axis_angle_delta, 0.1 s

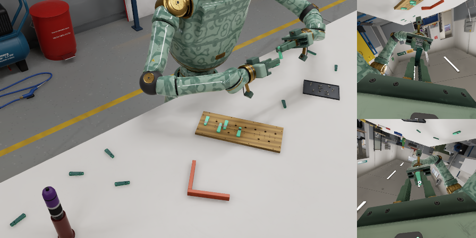R 476 -41 951, 1 100 -2, -87 0 -49, 30. L 458 20 975, 0 -100 -1, 87 -1 49, 11. Base. Camera 1151 -1011 1704, -58 45 -68, 61 79 1

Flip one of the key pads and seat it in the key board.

right position: -0.1 0.8 -0.1; rotation: 0.80 -0.49 -0.36 0.3
left position: 0.0 -0.9 0.0; rotation: -1.00 -0.08 0.00 0.7; gripper: 0.8
base: 0.0 0.0 0.0
